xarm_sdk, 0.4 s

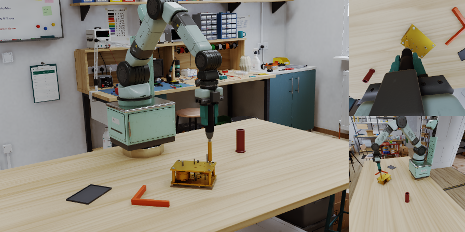R 495 20 241, 0 0 -100, 0 -100 0, 33. Camera 1736 -913 624, -82 52 -23, 54 84 -4
arm.set_servo_cartesian([495.1, 20.3, 241.3, 179.8, 0.1, -0.1])
arm.set_gripper_position(296)

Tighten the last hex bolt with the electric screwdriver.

arm.set_servo_cartesian([495.3, 20.2, 231.5, 179.8, 0.1, -0.1])
arm.set_gripper_position(0)
